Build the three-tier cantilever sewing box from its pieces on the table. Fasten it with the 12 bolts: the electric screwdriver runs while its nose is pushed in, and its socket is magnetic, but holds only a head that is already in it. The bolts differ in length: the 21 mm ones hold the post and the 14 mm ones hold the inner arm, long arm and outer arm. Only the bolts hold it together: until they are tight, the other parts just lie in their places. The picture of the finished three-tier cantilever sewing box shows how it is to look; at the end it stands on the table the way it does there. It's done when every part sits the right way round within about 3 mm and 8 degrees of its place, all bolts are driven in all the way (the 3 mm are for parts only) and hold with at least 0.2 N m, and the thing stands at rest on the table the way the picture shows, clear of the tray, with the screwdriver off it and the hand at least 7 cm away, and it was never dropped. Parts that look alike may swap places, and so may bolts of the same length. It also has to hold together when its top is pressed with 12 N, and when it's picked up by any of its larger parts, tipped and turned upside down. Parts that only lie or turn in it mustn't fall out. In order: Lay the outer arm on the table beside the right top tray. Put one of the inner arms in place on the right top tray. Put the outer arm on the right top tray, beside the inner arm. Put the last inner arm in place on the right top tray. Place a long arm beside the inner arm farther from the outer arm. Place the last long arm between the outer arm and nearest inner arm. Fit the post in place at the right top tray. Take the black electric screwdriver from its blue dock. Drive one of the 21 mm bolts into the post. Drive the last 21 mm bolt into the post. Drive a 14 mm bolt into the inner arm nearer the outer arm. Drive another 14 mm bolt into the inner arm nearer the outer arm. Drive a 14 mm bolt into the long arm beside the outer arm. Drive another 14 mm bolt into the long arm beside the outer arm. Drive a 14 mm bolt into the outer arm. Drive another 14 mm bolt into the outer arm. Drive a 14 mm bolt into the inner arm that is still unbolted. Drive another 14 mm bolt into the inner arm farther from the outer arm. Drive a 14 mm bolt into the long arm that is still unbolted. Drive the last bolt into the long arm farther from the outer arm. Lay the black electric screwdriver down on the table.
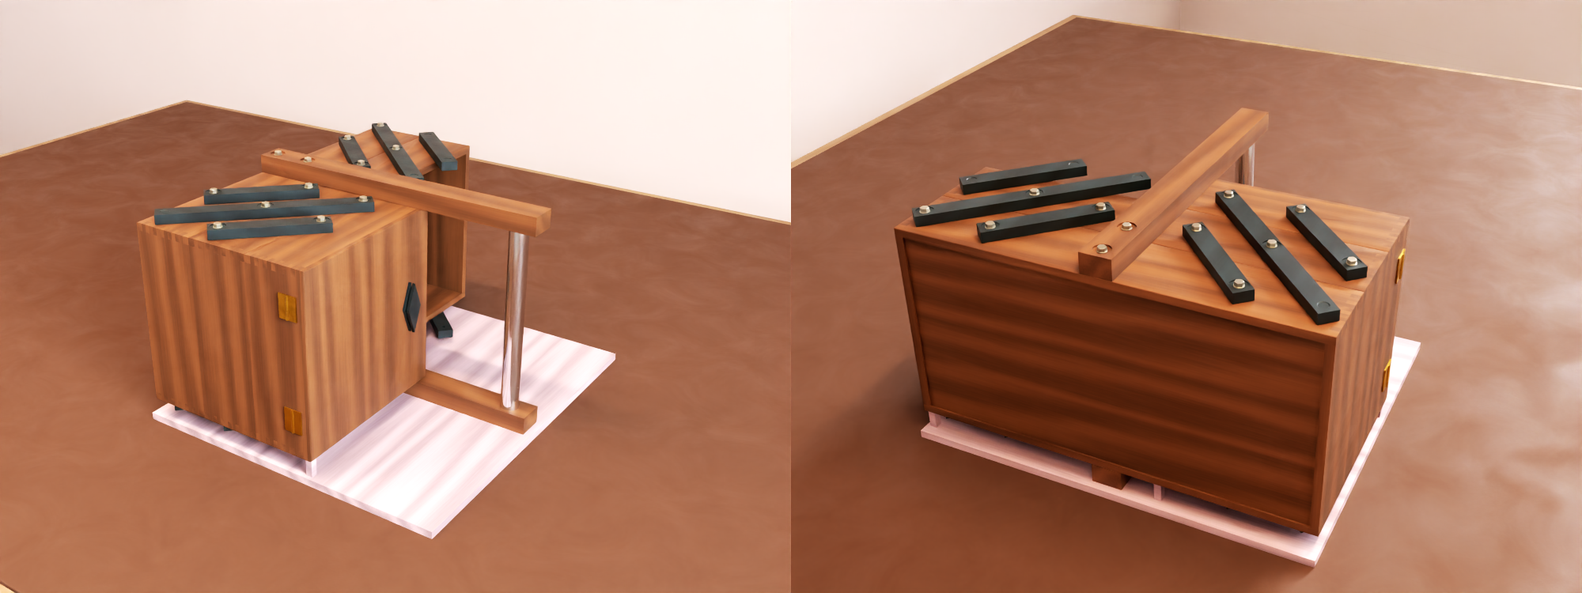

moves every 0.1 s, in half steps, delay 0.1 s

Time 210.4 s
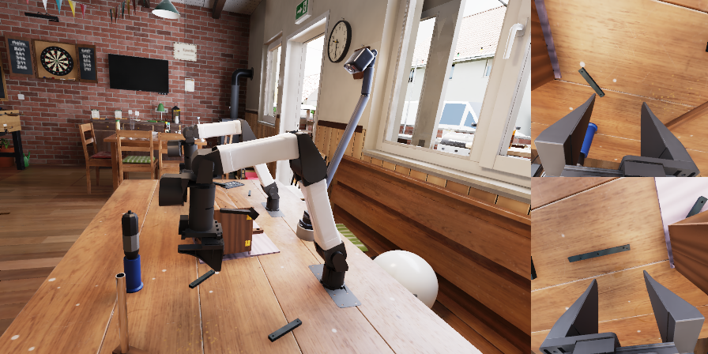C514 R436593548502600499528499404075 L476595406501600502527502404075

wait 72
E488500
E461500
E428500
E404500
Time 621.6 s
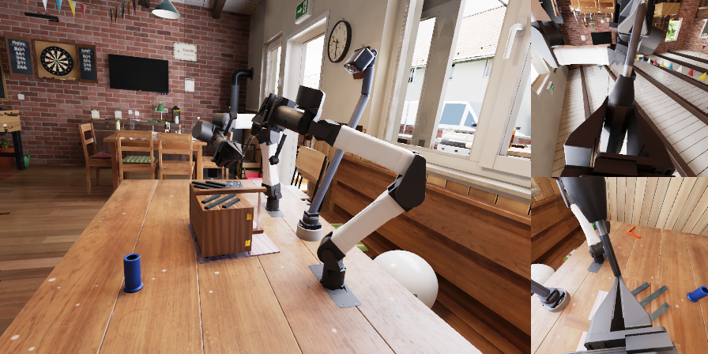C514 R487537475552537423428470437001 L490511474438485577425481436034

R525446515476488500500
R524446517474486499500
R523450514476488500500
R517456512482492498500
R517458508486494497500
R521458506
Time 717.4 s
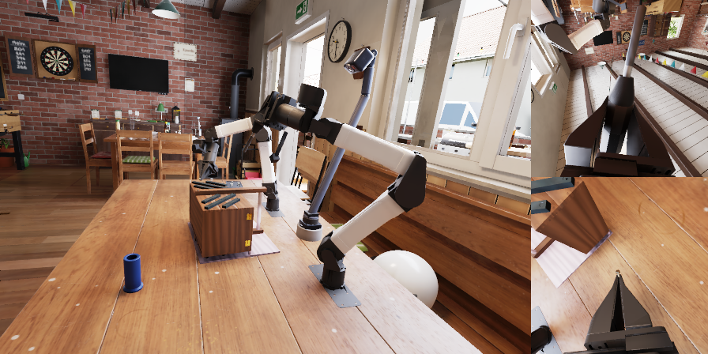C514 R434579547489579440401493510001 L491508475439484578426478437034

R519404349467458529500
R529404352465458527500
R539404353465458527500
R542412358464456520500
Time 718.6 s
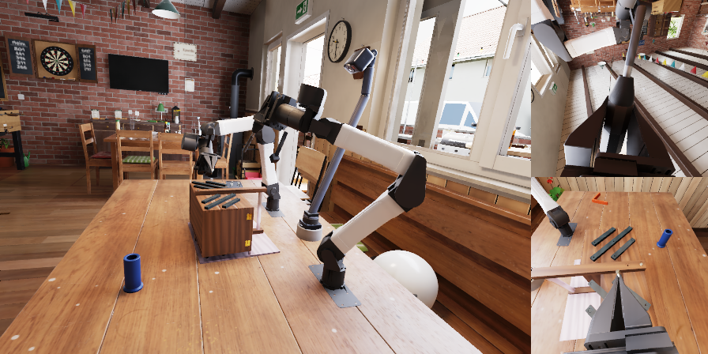C514 R461555491527550418416470454001 L491509475439484578426478437034

R606426408468454499500
R604420426470460499500
R598412447474466501500
R578420468482478502500
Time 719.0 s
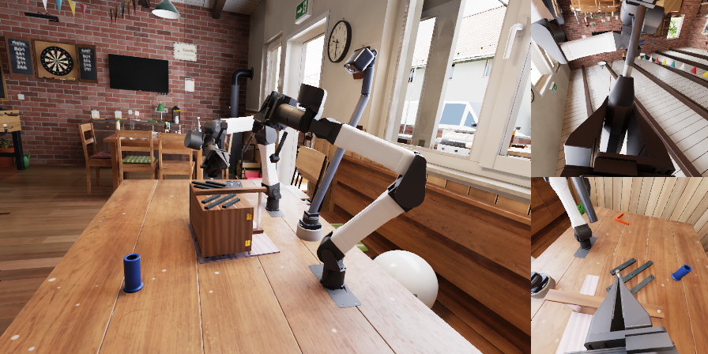C514 R477546480544541420428464441001 L491509475439484578426478437034

R556430483492490501500
R539440494498496502500
R528444499498500504500
R522450502498500504500
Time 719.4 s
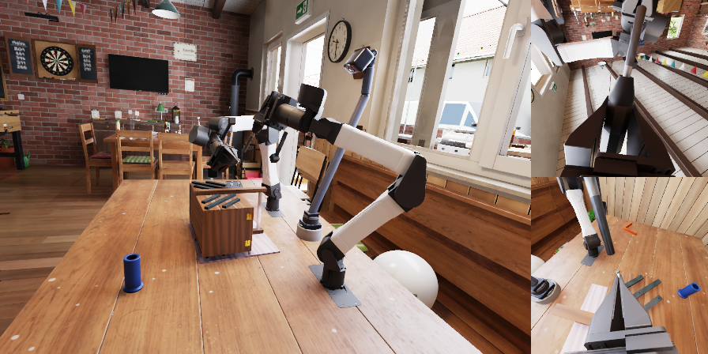C514 R483541477548539422431462439001 L491509475439484578426478437034

hold
hold
hold
hold
hold
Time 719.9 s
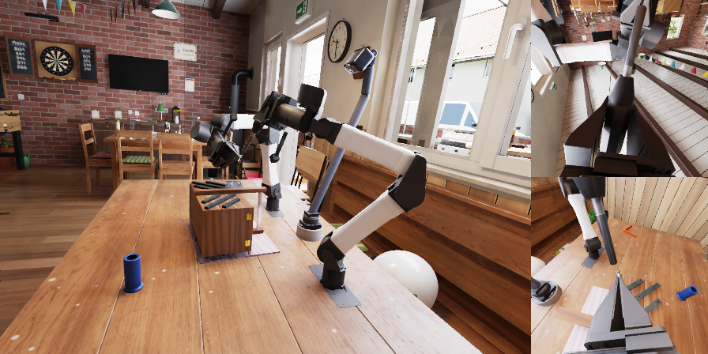C514 R484539477548539422431462438001 L491509475439484578426478437034

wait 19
R510480505498500500500 L511436493507498529500
R509484507497498494500 L502442498508498523500
R509484507497496492500 L496446500508498521500
R511484507 L492450499508498519500
R513480507495494489500 L488456499506498517500
R515474508493494491500 L492460495507496515500
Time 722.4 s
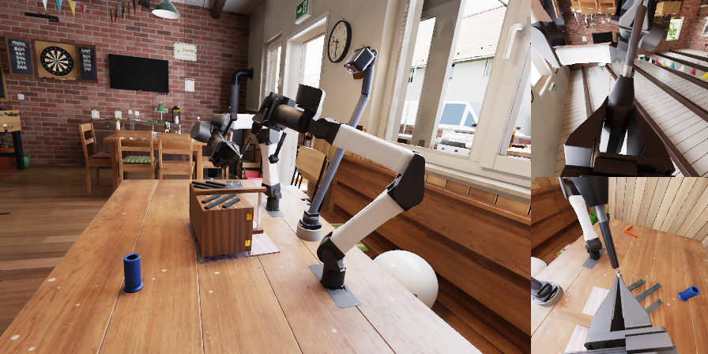C514 R484538477549538422431463438001 L489510475439486578425479437034

R515470508491494493500 L495460493507496515500
R517466508489492493500 L497464494507496515500
R517464508 L495466493
hold
L495466491507496515500
hold
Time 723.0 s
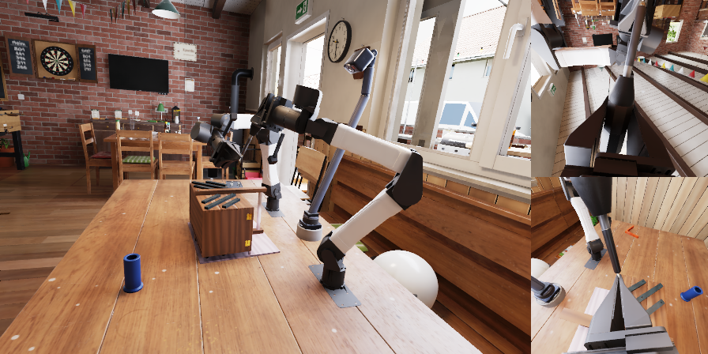C514 R485538477550538422430464438001 L488511476439487578425480437034

L495466491505496515500
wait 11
R510470505490496497500 L497466494
R504474504492500497500 L499468494505496513500
R512470505490496497500 L499472494
R522462504484492496500 L496474496503496510500
R520464504486494497500 L494478495
R510466505490498495500 L492482495503496508500
L492486495503496506500
R510464505 L490490495501496506500
R513458509484494496500
R517450512478490500500
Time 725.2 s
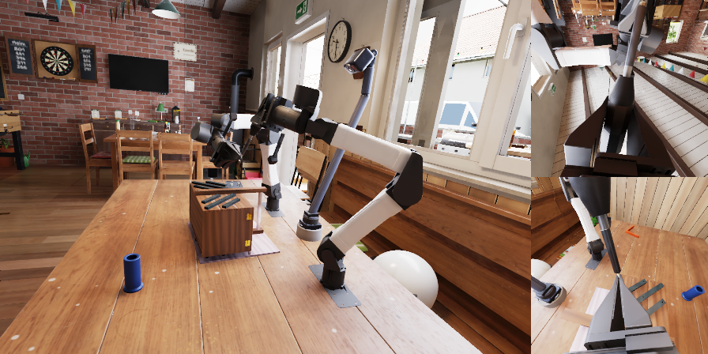C514 R485538478550538422430466438001 L489511476439487578425480437034

R519450514476490500500
R519450514476488502500
R513456511480492500500
R509462509486496499500
R507462507488498497500
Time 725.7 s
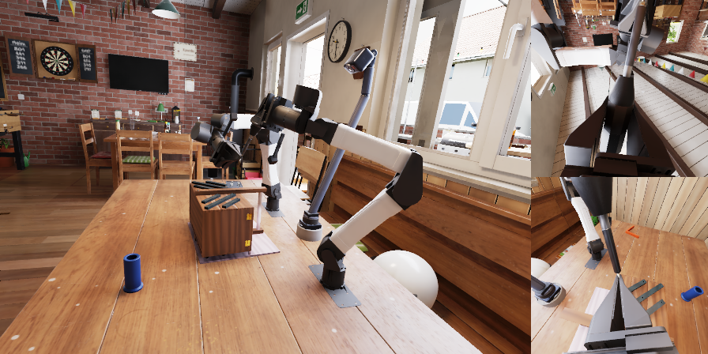C514 R484538478550538422430464438001 L489511476439487578424480437034

R507462507
R511458511484494498500
R517452514478490500500
R519450514476490502500
R517452514
R513456511482494500500
R509462509488498497500
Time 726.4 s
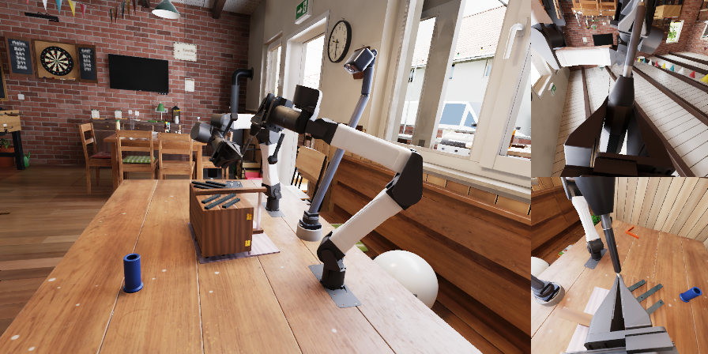C514 R484538478550538422431463438001 L489511476439487578424480437034

R511464507490498495500
R516462504490496495500
R521456506486492495500
R527452507480490496500
R527450509478488496500
R527450509480488494500
R523456506484492494500
R520460504491496493500
R516462506490496495500
R511464507488496499500
R511464507486496501500
hold
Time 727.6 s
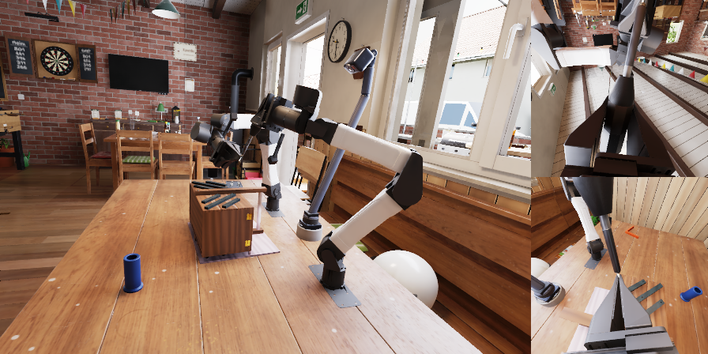C514 R485538478550537422431463438001 L488512476439488578424480438034

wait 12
R513462507
R521450508482492498500 L486504495500494500500
R533434511476488496500 L480528494497494492500
R543418514471484493500 L474550495494494483500
R553402517465480490500 L470574497490492477500
R558390522459476488500 L466590497489492471500
R566380527455474487500 L464602496487492467500
R565378529455472487500 L466602495487490465500
R567378529 L468600495
hold
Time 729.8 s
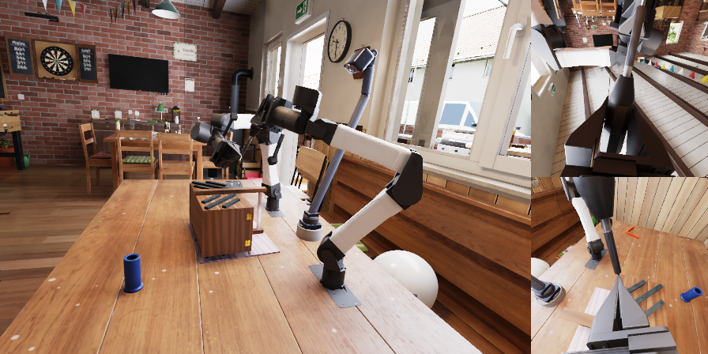C514 R485537477550536422431463438000 L488513476439489578424481438034

R563382528 L471594493
R546410523469482493500 L480554494494492481500
R523446514482490498500 L493504493500494500500
R509472509492496501500 L505466492505496513500
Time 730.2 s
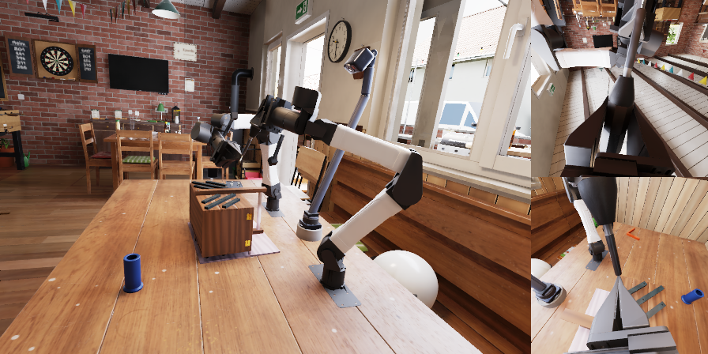C514 R486537478551536422431463438000 L488513476439489578424482438034

R496494504500502504500 L513440489508498523500
R490504499503504506500 L513430487507496527500
R486512497505506507500 L511426487507496529500
R488514497507506509500 L511424487507496529500
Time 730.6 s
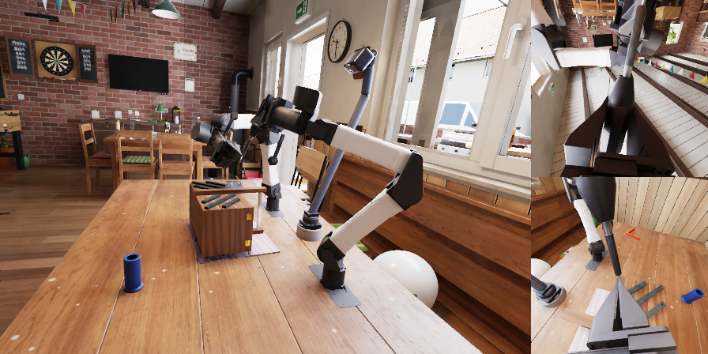C514 R485538478551537422431464437000 L489512476439487578424481437034

R488514497507506509500
L509426487
hold
hold
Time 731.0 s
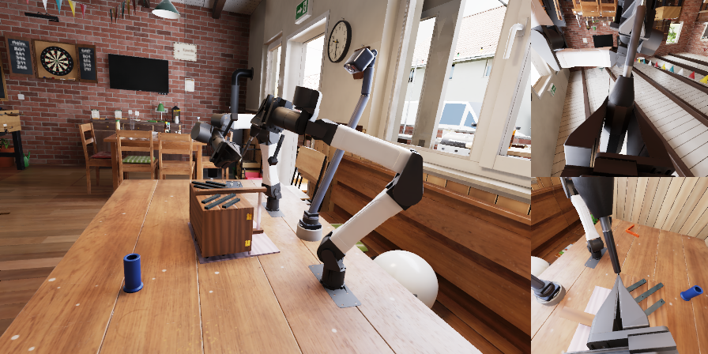C514 R484539478549540423431464438000 L489512476439487578424481437034

hold
hold
hold
hold
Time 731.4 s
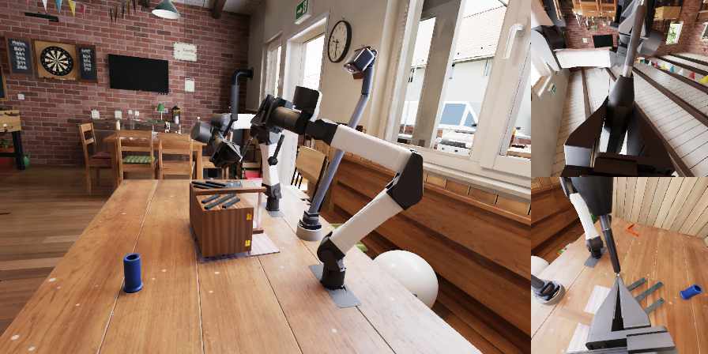C514 R484539478549540423431464438000 L489512476439487578424481437034

hold
hold
L511424487509496527500
R496500500
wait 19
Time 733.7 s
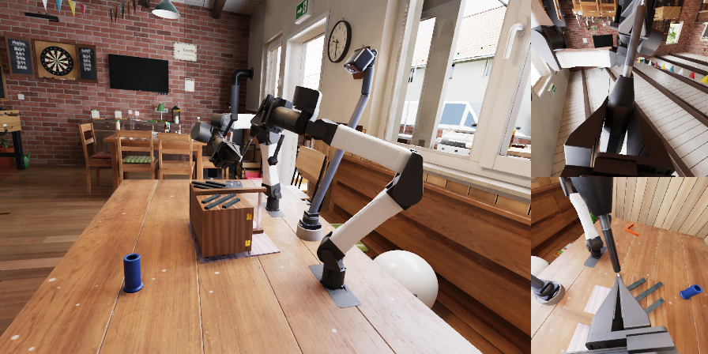C514 R484539478549540422431464438000 L488512475439487578425481437034

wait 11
L511426489
hold
hold
R496502500502502504514
hold
hold
R496500500
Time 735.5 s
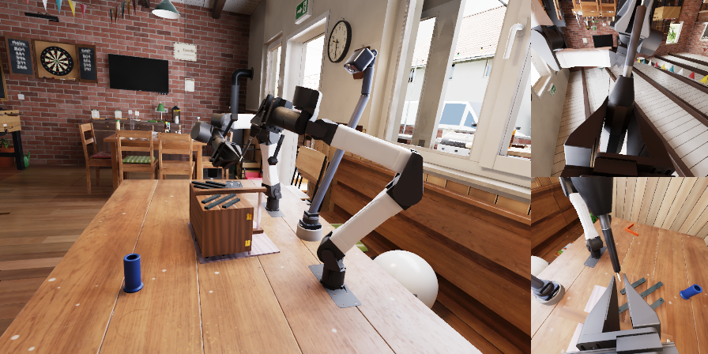C514 R484539478548540422431464438014 L488512475439487578425481437034

R496498502500502502500
R493490511496498502500
R490480523494496499500
R483474532492494499500
R472470537492496501500
R456478536489498505500
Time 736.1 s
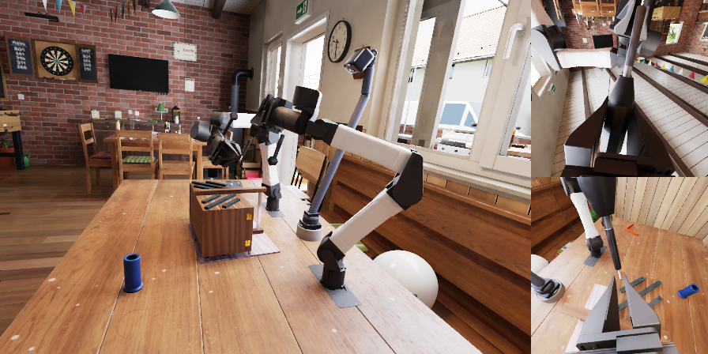C514 R482537481548540422431461438014 L488512475439487578425481437034

R437498530489500513500 L507428489510496525500
R408534515485504527500 L489434491513488515500
R380568496482506542500 L463444492514480503500
R367584485477508554500 L426458495515468491500
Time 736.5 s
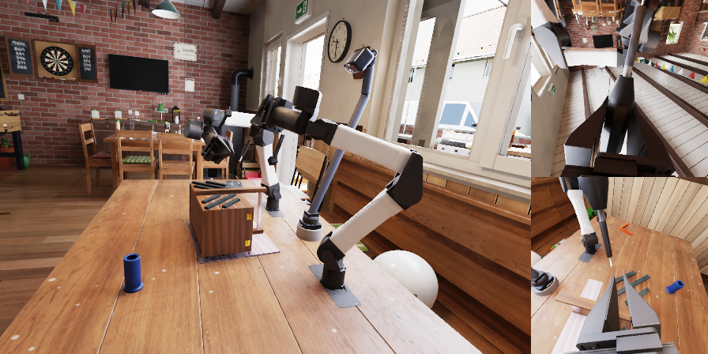C514 R472539484543540419433454442014 L488512476438488577425482437034

R360582474471510565500 L394468495516460481500
R360576472469510573500 L373480499517454476500
R362572472468512575500 L365488503515450475500
R362572472469512573500 L363490506514448479500
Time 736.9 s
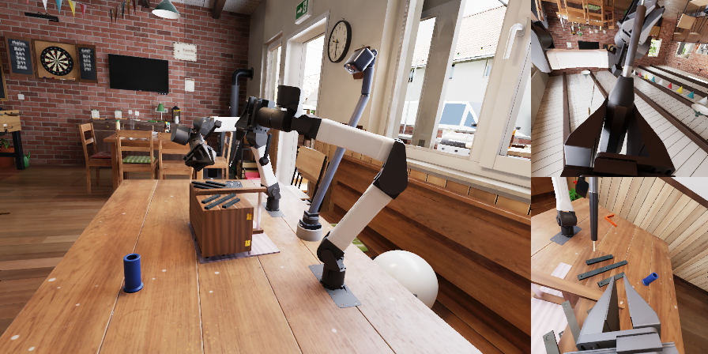C514 R455547482529539412445432452014 L472518477425500566434495425034

R364572474471512571500 L368486511514450485500
R374570477473512566500 L384470513516456500500
R387562483478510560500 L404454511519464512500
R407552489483510551500 L443446504
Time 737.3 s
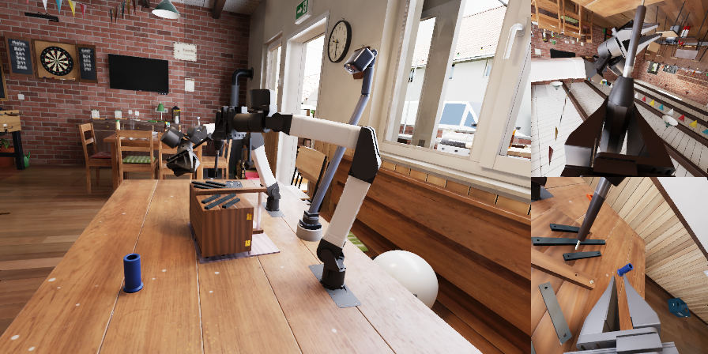C514 R440555479515533407463414463014 L454529481415515551449503414034

R426542493486508541500 L474438499519486528500
R444536496491506529500 L492424499
R458534498494506521500 L498424502519496534500
R468534499 L504428500
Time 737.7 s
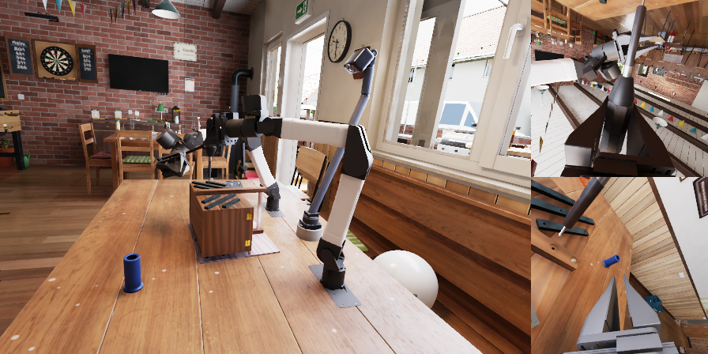C514 R433557478508529405476408470014 L451533481413516546454503411034

L506418499517498530500
R480532500 L506402501
hold
hold
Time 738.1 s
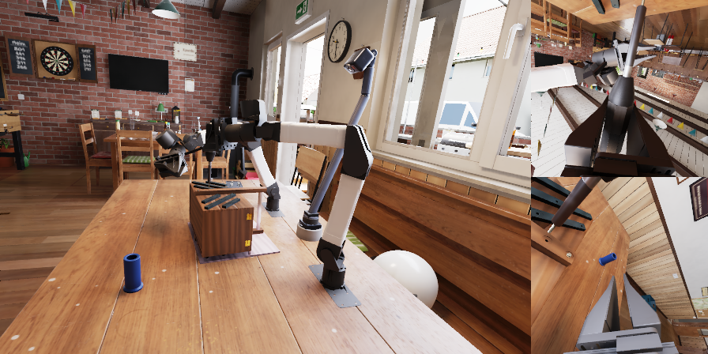C514 R432557478507528404480406472014 L451536481413518546454503411034

hold
hold
hold
hold
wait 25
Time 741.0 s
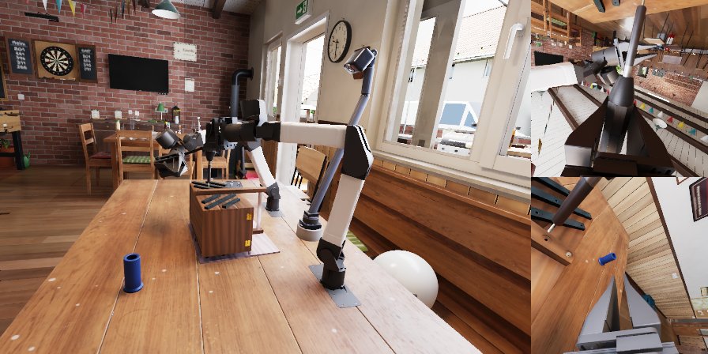C514 R432557478506528404480406472014 L451536481413517546454503411034

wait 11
L506400499
L496410504517498530500
L485422509518500526500
L481428510516500526500
L479430510
L479432512
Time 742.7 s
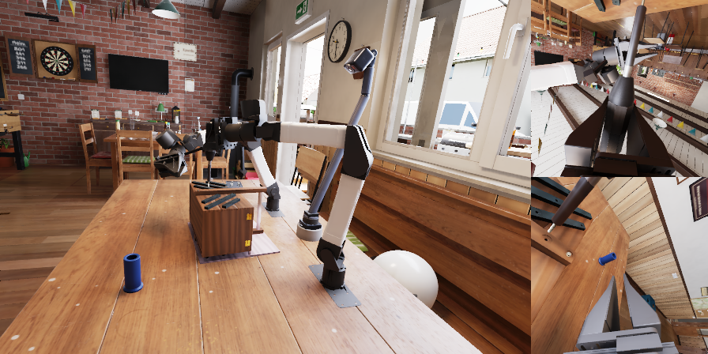C514 R432557478506528404480406472014 L450536481413517546454503411034

L479434512514500523500
L481432512
L483430510
L485436509514500521500
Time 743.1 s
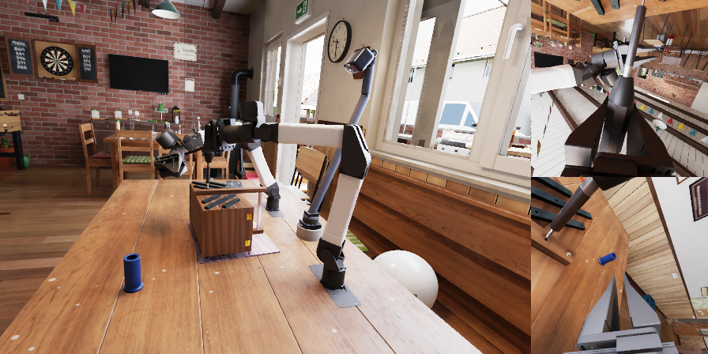C514 R432557478506528404480406472014 L449538482413519546454503411034

L485444509512500519500
L485450509508500519500
L485454507506500519500
L485454507508500517500
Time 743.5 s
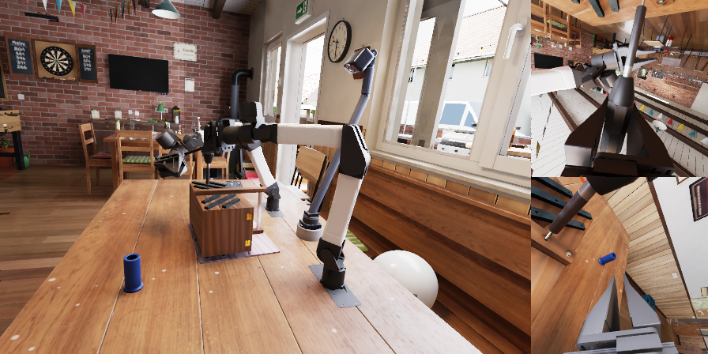C514 R432557478506528404480406472014 L449539482413520546454503411034

L487450507510500517500
L487446507512500517500
hold
L487446507510500519500
L487446507508500521500
hold
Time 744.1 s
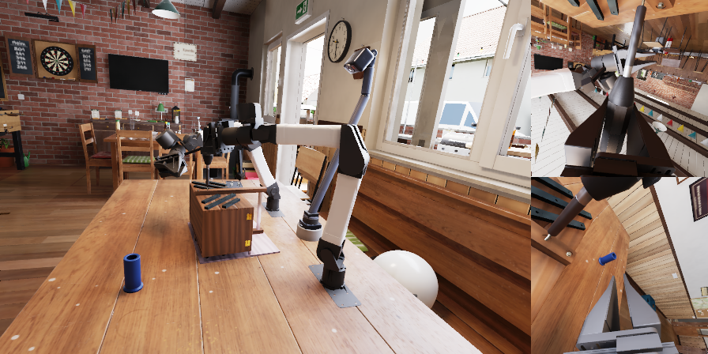C514 R432557478506528404480406472014 L448540482413520546454503411034

hold
hold
L487444507512500519500
hold
hold
L487444507
L485444507508500521500
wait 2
L485442507510500521500
L485440507512500519500
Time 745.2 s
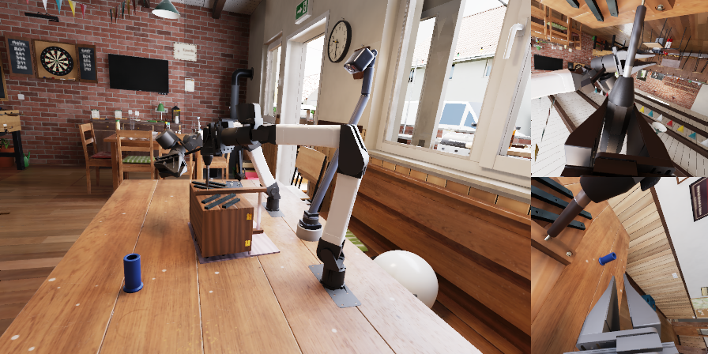C514 R431557478506528404480406472014 L448540482414521546454503411034

L485440507514500520500
hold
L485440509512500521500
L485438507510500523500
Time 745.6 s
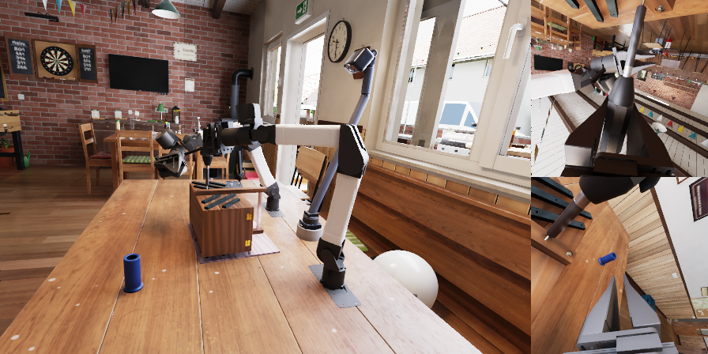C514 R431557478506528404480406472014 L448541482414521546454503411034

hold
L485438507
hold
hold
hold
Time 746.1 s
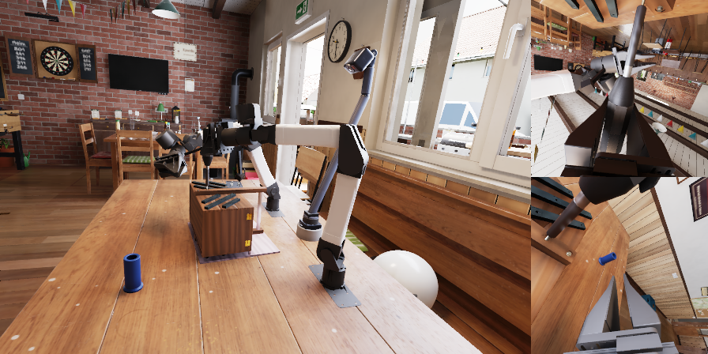C514 R431557478506528404480406472014 L448541482414521546454503411034

hold
hold
hold
hold
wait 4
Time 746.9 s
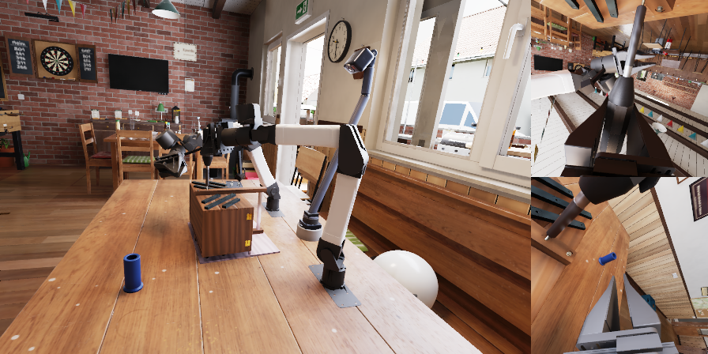C514 R431557478506528404480406472014 L448541482414521546454503411034

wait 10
L487438505508500521500
L487440505508500519500
L487444505
L487448505506500517500
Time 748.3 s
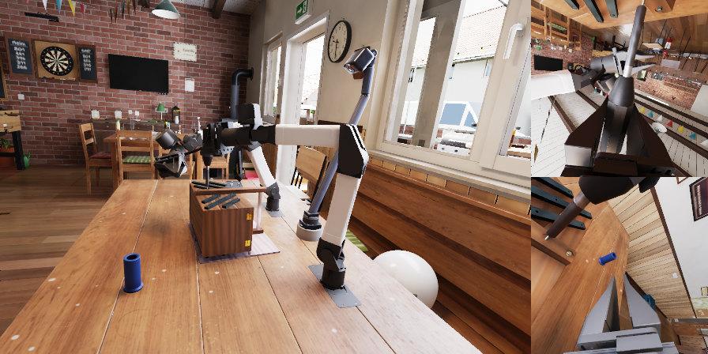C514 R431557478506528404480406472014 L448541482414521546454503411034

L487456505507500515500
L487464505505500513500
L487472505503500510500
L489476505503500508500
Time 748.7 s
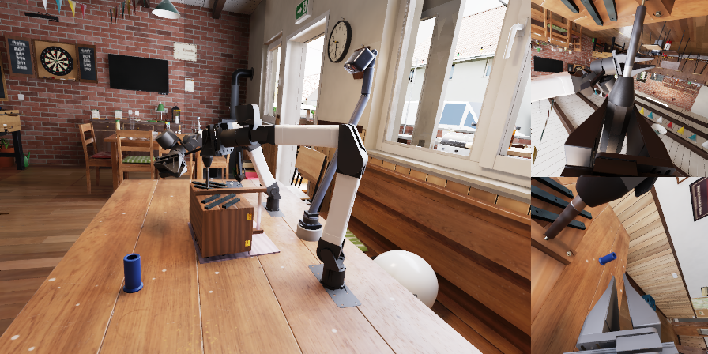C514 R431557478506528404480406472014 L448542482414523546454503411034

L487470505503500512500
L485462505505500515500
L485462507507500515500
L485460509511498513500
hold
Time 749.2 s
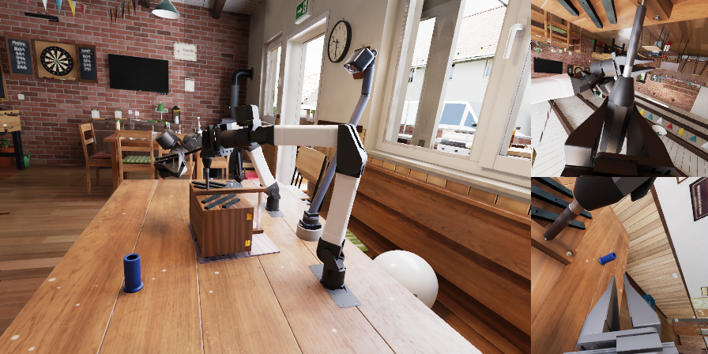C514 R431557478506528404480406472014 L448543482414523545454503411034

hold
L483462506509500515500
L483462506506500517500
L483462506504500517500
